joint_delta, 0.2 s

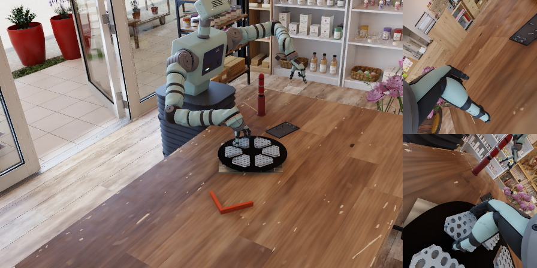R joints 36 56 -15 88 128 -105 -38, 487 -309 40, 0 0 -100, -1 100 0, 70, tips 12 -2 104, 18 81 106, 3 80 105. L joints 62 85 -51 125 80 -72 74, 502 259 148, 0 0 -100, -98 18 0, 60, tips 12 11 103, 13 -87 105, 5 -36 62. Torso joints 184. Base. Camera 1376 -1727 1007, -55 69 -48, 80 59 -7

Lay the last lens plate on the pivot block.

R500500499500499500500502t500499500i500501500m500501500 L500500500500500500500501t500500500i499497499m500500500 B500500500
